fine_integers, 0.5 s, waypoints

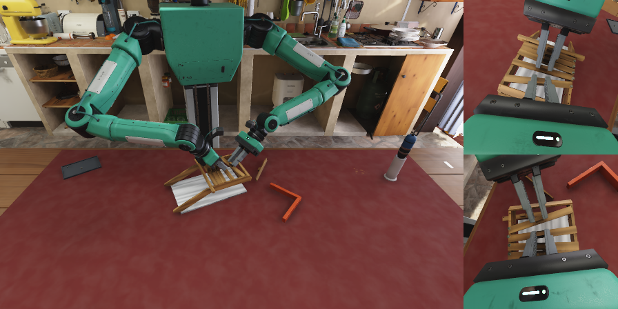R 474 -11 100, -15 58 -80, 97 25 0, 17. L 462 36 100, 29 -75 -59, -93 -36 0, 16. Base. Camera 1194 -165 700, -77 21 -60, 25 97 1
47443,-1056,9952,-15811,-20504,-5221,1659,46213,3583,9967,19975,-13724,10135,1647,0,0,0

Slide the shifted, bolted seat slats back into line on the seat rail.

47781,-1444,9783,-15884,-20538,-5227,864,46071,3691,9032,20125,-13872,9867,0,3,0,1
